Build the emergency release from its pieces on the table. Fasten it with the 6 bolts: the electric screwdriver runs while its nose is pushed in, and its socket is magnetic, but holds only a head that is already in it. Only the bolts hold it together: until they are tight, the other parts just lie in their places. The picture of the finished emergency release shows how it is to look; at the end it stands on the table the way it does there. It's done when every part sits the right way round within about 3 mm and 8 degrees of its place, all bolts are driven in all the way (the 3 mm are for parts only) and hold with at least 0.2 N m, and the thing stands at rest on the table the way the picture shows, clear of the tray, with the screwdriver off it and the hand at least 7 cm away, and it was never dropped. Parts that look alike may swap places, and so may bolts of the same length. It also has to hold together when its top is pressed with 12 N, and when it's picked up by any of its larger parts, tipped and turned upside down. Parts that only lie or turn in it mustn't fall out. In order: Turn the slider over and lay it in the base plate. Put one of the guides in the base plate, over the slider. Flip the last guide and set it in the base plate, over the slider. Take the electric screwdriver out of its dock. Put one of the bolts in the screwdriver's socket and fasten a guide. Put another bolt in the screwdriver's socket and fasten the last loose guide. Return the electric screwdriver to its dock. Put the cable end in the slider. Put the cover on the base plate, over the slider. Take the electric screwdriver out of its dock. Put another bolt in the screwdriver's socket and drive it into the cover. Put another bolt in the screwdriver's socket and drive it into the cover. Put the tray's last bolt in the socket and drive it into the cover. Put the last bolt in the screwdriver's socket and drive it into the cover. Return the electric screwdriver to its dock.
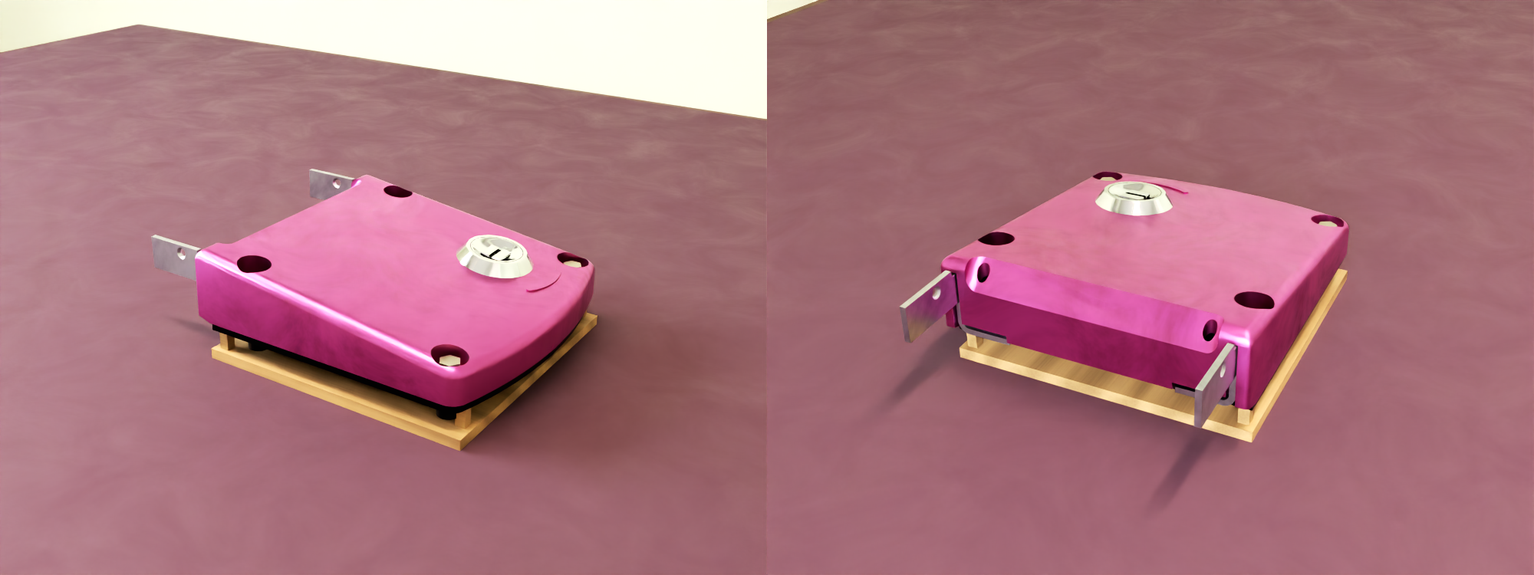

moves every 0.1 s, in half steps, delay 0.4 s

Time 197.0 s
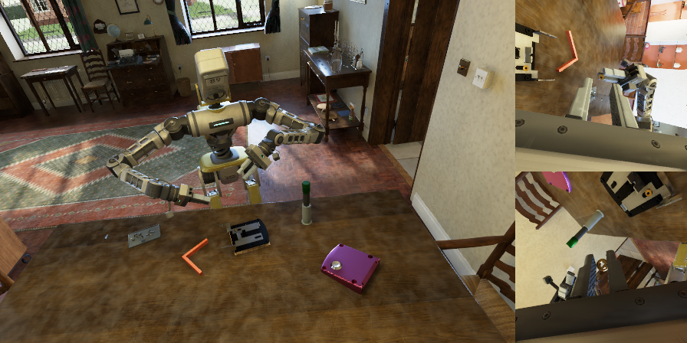C535 R431688477586549517449575542016e329660516 L465670490430544444448415498026e553671567

R553474512537502501500
R555474513537502501500
R558472516535502500500
R554474517534502500500
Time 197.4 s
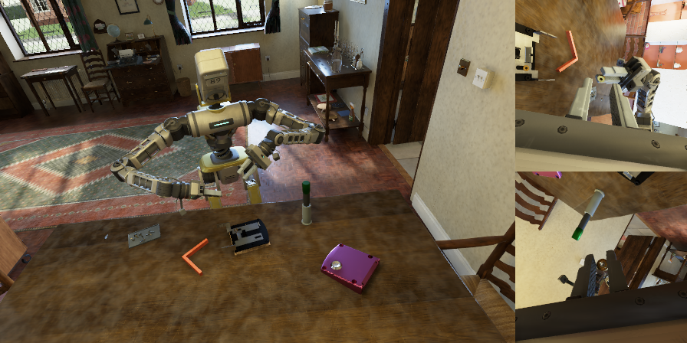C535 R445682481586542529450559563016e338662507 L465670490430544443448415498026e553671567

R546476514534502500500
R534482511527502500500
R524488510519502500500
R513492506509500499500
